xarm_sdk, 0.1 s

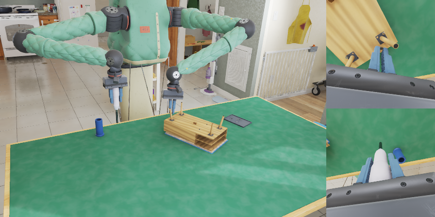R 609 -403 234, 0 0 -100, -1 -100 0, 35. L 626 -90 118, 19 -13 -97, -35 -93 6, 6. Base. Camera 1829 -774 766, -81 42 -42, 45 89 2
right.set_servo_cartesian([609.3, -402.5, 233.6, 179.9, 0.1, -0.4])
right.set_gripper_position(267)
left.set_servo_cartesian([626.4, -89.5, 118.0, 176.5, -12.8, -19.8])
left.set_gripper_position(46)
base.move(0.0, 0.0, 0.0)

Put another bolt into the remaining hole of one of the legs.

right.set_servo_cartesian([608.4, -402.7, 232.2, 179.8, 0.2, -0.3])
right.set_gripper_position(2)
left.set_servo_cartesian([626.4, -94.0, 107.5, 176.5, -12.9, -19.8])
left.set_gripper_position(4)
base.move(-0.1, 0.0, 0.0)
